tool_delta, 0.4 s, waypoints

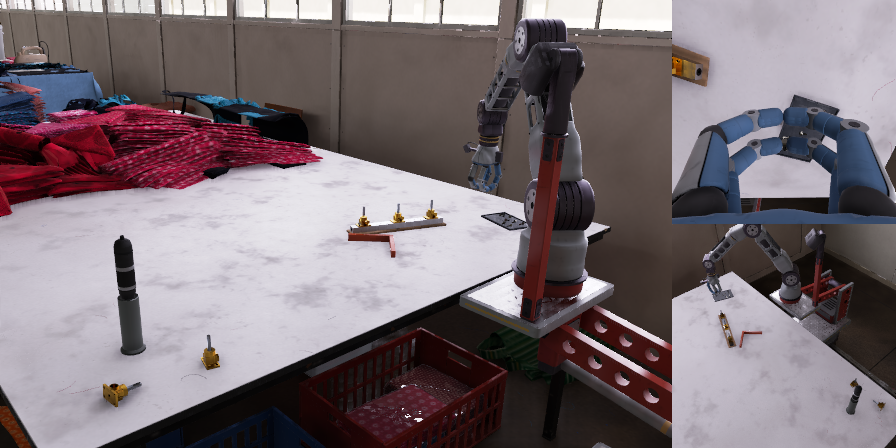R 485 536 1906, -1 100 3, 73 -2 68, 0, tips 18 -8 130, 18 7 130, -18 10 131, -18 -10 131. Base. Camera 635, 1 33 94, 100 -2 0

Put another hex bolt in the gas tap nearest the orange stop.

R544395497502498448500t500501500i500500500m500498499r500502499 B500500500
